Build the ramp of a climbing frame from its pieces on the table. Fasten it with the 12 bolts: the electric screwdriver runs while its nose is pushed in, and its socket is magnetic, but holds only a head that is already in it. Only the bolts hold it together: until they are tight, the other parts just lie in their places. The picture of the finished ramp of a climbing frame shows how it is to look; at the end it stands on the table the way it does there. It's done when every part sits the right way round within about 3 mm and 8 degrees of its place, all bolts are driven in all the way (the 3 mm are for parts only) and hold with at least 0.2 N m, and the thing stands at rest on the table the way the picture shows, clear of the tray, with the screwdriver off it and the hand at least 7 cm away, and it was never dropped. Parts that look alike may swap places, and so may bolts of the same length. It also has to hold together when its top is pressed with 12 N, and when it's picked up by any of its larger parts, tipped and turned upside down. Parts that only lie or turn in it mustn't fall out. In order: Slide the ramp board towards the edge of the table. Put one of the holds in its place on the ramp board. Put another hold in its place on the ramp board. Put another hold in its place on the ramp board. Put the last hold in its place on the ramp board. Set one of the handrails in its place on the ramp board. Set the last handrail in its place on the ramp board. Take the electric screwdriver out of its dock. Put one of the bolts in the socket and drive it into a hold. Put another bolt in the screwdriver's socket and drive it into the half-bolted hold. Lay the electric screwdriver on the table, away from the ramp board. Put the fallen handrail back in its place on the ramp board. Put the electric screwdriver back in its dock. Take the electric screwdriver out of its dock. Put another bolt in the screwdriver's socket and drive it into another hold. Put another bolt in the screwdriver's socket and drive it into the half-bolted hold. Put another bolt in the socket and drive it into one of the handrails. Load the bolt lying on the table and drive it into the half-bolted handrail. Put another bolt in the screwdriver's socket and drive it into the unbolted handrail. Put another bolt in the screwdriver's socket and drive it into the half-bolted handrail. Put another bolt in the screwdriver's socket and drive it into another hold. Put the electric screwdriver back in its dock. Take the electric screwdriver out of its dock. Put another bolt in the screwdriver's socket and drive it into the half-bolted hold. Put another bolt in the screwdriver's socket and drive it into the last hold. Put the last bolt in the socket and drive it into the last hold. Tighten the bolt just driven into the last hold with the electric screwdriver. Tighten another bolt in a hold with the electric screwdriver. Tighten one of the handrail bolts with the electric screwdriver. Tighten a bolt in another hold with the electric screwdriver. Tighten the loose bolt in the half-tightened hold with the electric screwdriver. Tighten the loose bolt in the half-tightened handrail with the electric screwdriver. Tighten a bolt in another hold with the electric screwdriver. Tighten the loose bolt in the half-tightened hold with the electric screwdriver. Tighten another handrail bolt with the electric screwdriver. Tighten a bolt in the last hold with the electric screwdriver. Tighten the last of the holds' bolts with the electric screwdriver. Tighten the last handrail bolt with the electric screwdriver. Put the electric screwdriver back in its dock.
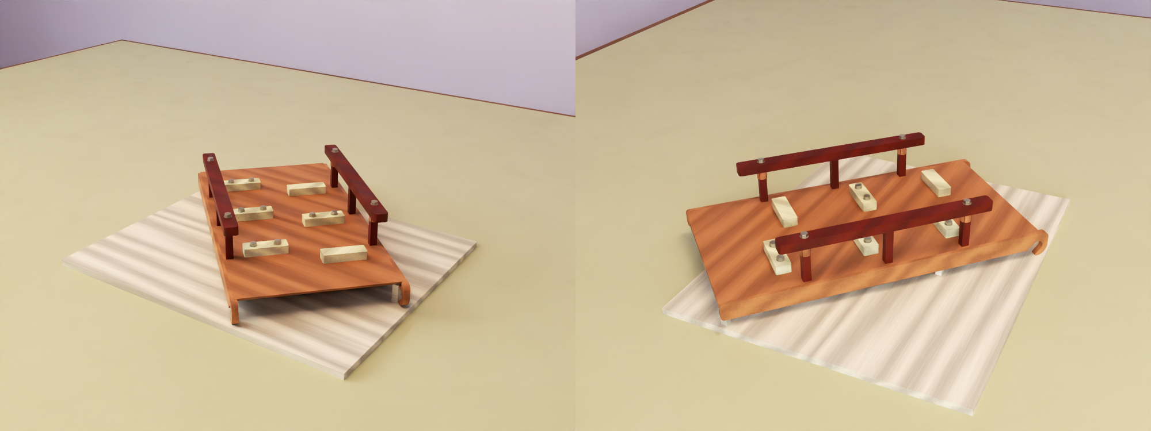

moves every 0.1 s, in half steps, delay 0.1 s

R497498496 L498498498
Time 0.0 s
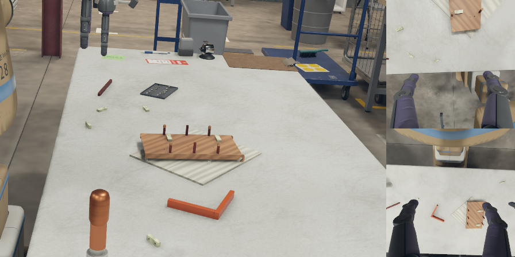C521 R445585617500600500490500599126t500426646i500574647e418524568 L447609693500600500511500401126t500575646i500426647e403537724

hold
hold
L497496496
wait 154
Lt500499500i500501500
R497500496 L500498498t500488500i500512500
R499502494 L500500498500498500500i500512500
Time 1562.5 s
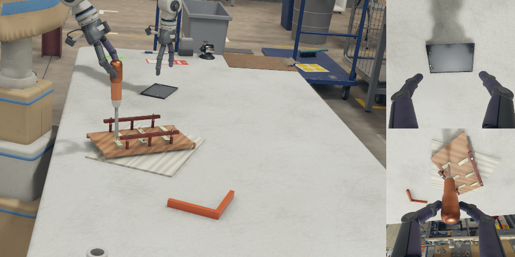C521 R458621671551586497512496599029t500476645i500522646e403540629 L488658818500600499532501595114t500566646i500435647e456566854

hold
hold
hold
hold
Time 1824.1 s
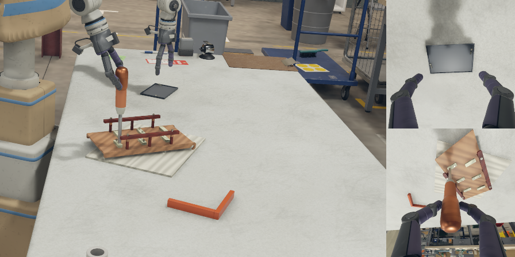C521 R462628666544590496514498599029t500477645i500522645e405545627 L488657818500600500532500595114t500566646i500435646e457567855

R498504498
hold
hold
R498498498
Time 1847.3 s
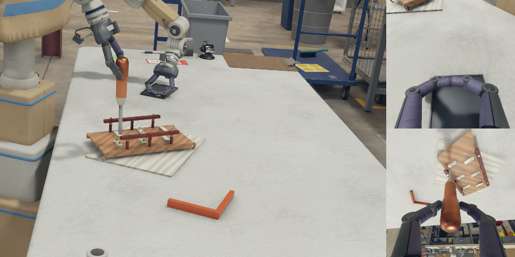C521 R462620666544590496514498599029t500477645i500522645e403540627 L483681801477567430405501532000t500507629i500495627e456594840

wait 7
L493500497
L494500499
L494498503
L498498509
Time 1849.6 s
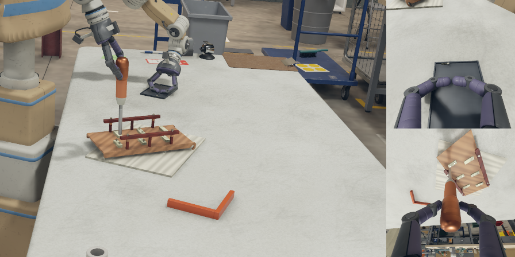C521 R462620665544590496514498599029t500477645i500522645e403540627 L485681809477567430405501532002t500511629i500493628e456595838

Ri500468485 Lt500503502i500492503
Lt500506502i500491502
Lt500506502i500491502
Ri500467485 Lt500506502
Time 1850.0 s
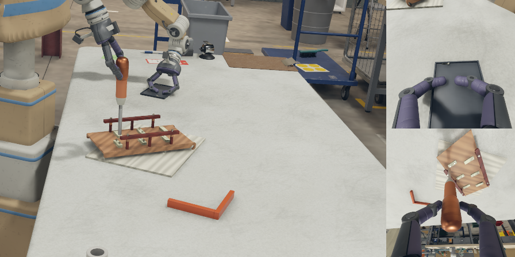C521 R462620665544590496514498599029t500477645i500523646e403540627 L485681809477567430405501532016t500516630i500484630e456595838

hold
L494500499500502502500
L494496499t500502501
L494492499t500497499i500502499
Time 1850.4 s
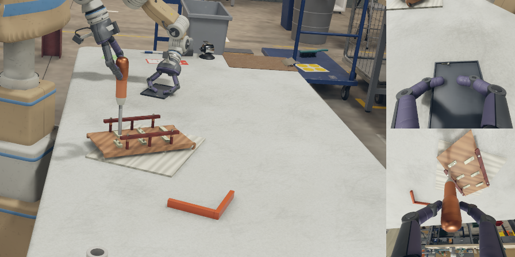C521 R462620665544590496514498599029t500477645i500523646e403540627 L485681809476567430405500532021t500519630i500481630e456595838

L495490497504498499500t500494497i500507497
L495490497507498497500t500491496i500512495
L491488498517500495500t500493497i500511495
L489480496529502492500t500504502i500497502e482470568
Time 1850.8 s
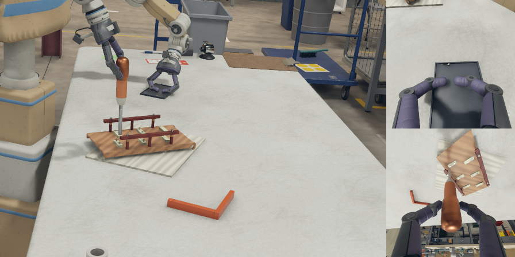C521 R462620666544590496514498599029t500477645i500523646e403540627 L485680809478570432405500531007t500512627i500488627e456593840

L492472500539502489500i500493504
L498468502544502486500
L500470500544502486500
L499474494542500486500
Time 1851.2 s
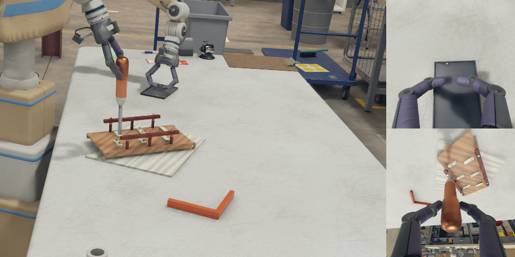C521 R462620666544590496514498599029t500477645i500523646e403540627 L485677810483585451405499532016t500517630i500484630e451587855

L495476495542500486500e510476498
L495478497540500486500
L496478499540502486500
L497478496540500486500
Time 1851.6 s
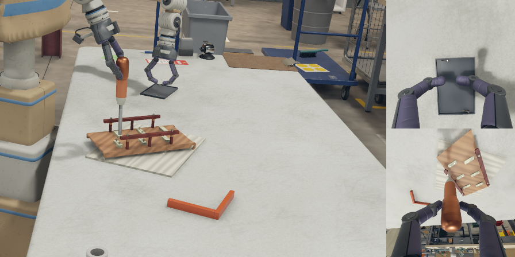C521 R462620666544590496514498599029t500477645i500523646e403540627 L485672810494598481405500532018t500518630i500483630e452583856

Ri500467484 L497482496531500490500e529486462
L500488498519500494500
hold
L498496500504500499500
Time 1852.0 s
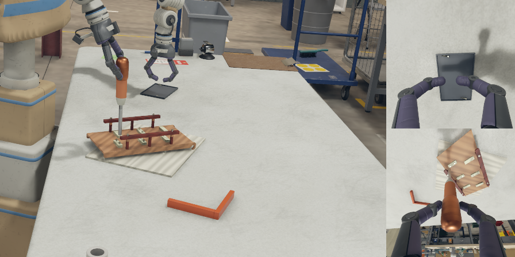C521 R462620665544590496514498599029t500477645i500523646e403540627 L486669810500600499405501532018t500518630i500483630e457580851

hold
hold
hold
hold
hold
hold
hold
hold
hold
hold
hold
Rt500522491
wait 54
Ri500466483
L498496498496500501500e504490499
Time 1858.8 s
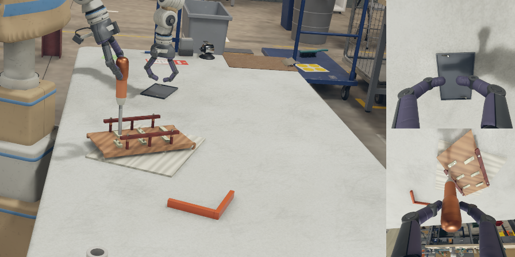C521 R462620666544590496514498599029t500477645i500523646e403540627 L485669810500600500405500532018t500518630i500483630e457580850

L497498496489500504500
L497500496479500506500e493490518
L497504494469500510500
L497504494461500511500
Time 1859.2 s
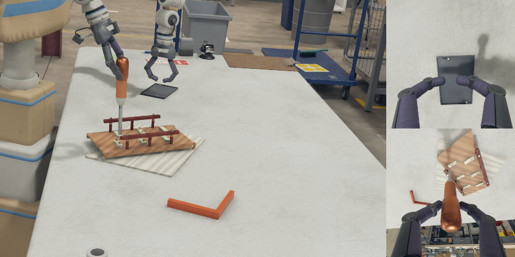C521 R462620665544590496514498599029t500477645i500522646e403540627 L485670809497600491405500532018t500518630i500483630e457579852

L497508493458500514500
L497506493456500514500
L497508493456500514500
L496508491456500513500
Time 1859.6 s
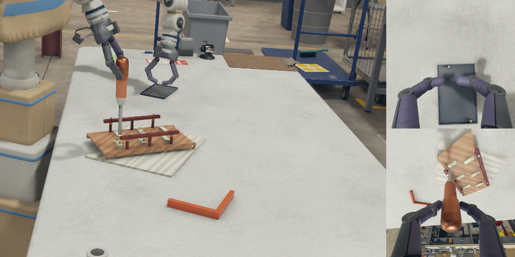C521 R462620666544590496514498599029t500477645i500522646e403540627 L485672807487592462405499532018t500518630i500483630e453580857

L496508491456500513500
L496510491456500514500
L499512492465500511500
L497518493475500507500
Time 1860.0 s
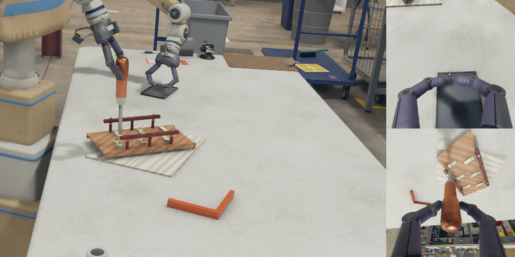C521 R462620666544590496514498599029t500477645i500522646e403540627 L484674805478574437405499533018t500518630i500483630e454586853

L495518495484498503500
L495516495492500501500
L495510497498500500500
L497504496
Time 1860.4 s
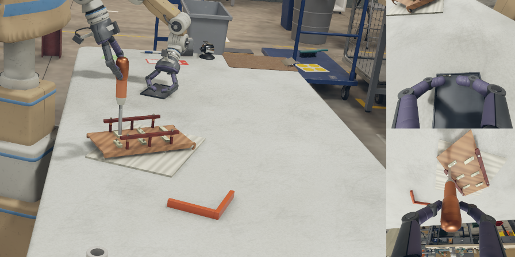C521 R462620666544590496514498599029t500477645i500522646e403540627 L484678804476567430406500533018t500518630i500483630e456592843

hold
L496498499
hold
hold
hold
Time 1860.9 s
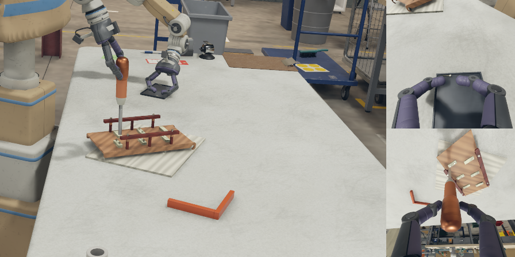C521 R462620666544590496514498599029t500477645i500522646e403540627 L484679803476567430405500532018t500518630i500483630e456592842

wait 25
Rt500522492
hold
hold
Rt500523491
Ri500467484
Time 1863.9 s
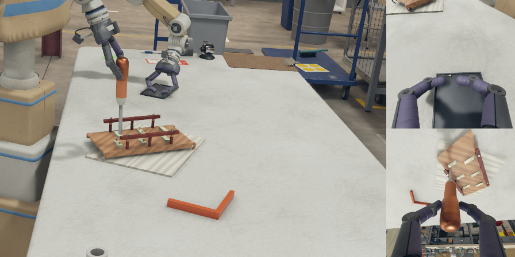C521 R462620666544590496514498599029t500476646i500522645e403540627 L484679803476567430405500532018t500518630i500483630e456592842

hold
hold
hold
hold
hold
hold
hold
hold
hold
Ri500468484
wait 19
Rt500523490
hold
hold
hold
hold
hold
hold
hold
hold
hold
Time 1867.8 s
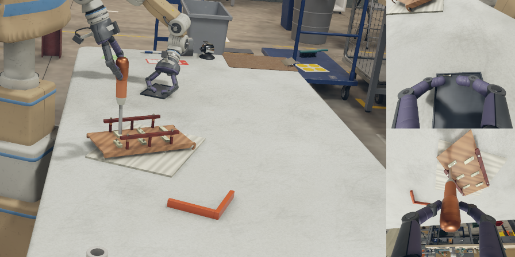C521 R462620666544590496514498599029t500476645i500522645e403540627 L484679803476567430405500532018t500518630i500483630e456592842

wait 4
Ri500468485
hold
hold
hold
L496492499
L496486499
L496476499504500499500t500501500i500499500
L492472500510500498500t500513500i500487500
L490470500518502497500t500517506i500475513
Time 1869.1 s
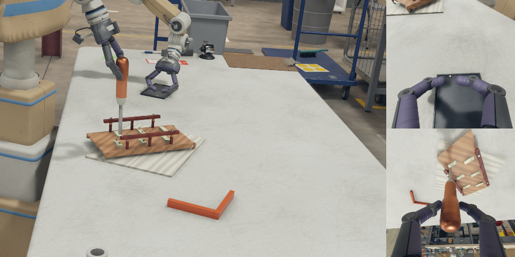C521 R462620666544590496514498599029t500476645i500522645e403540627 L484677803476568431405500532018t500518630i500483630e456591844

L487476498526502497500t500521514i500475516
L487482498532502496500t500517514
L487486498533502494500i500492505
L487484498533504494500
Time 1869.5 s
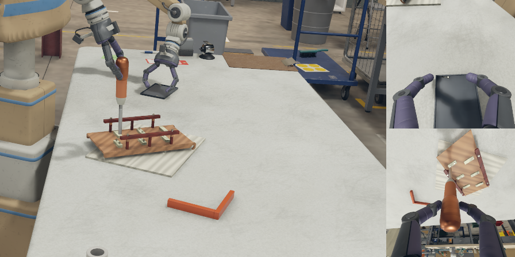C521 R462620666544590496514498599029t500476645i500522645e403540627 L483673804478579443406497533068t500541643i500456645e453586853

L487484498535504493500t500501501
L487488498535502493500
L487490498533502494500t500502500
L487488496533502494500e525480473
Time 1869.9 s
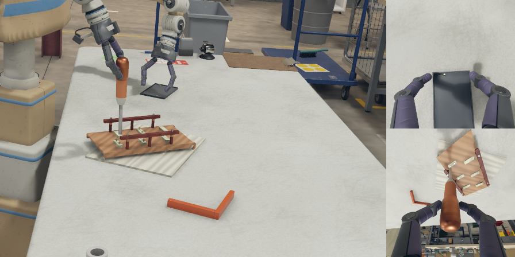C521 R462620666544590496514498599029t500476645i500522645e403540627 L481671804481592465406494533075t500545646i500454647e453583855

L487488496535502493500t500501500
L489486498535502493500e533476457
L489490498531502494500e532476453
L491494498528502495500
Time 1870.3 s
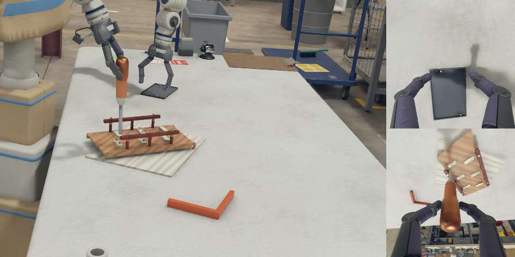C521 R462620666544590496514498599029t500476645i500522645e403540627 L479670804485598485406491533076t500547646i500453647e458579850

L492504500522502496500e524488457
L494516501514502497500
L496520501
L496520501502500500500
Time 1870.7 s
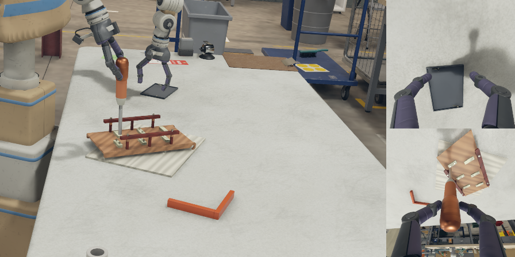C521 R462621665544590496514498599029t500476645i500522645e403540627 L478670805489599502406489532076t500547646i500453647e462577843

L496514501
L498506500
L498502498
L498506498
